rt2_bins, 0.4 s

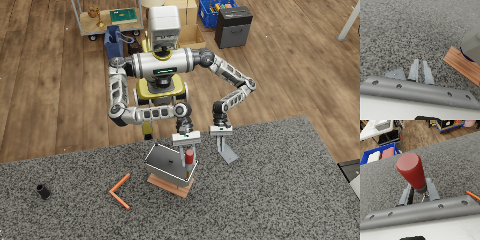R 622 0 350, 79 -3 -61, -4 -100 0, 32. L 471 211 138, 71 -12 -69, -16 -99 0, 9. Base. Camera 1125 -171 1316, -59 15 -79, 21 98 3

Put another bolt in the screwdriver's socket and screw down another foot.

0 128 128 128 128 128 128 255 128 139 120 131 147 183 233 128 128 128
